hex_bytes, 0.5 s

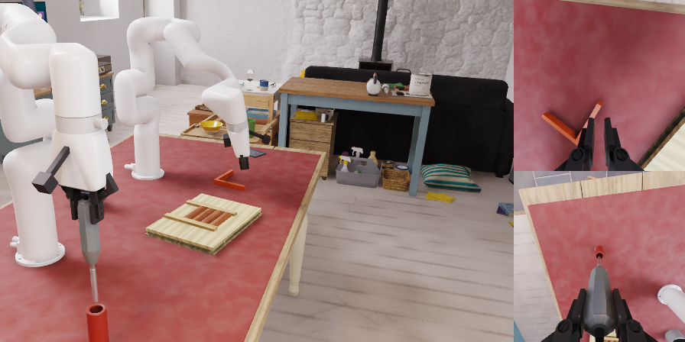R -295 386 808, 0 100 0, -94 0 35, 33. L -23 587 1655, 17 95 26, 4 25 -97, 13. Camera 713, 1 35 94, 100 -4 0

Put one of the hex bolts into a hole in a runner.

801800800800800801C678832649E298F955473DAF
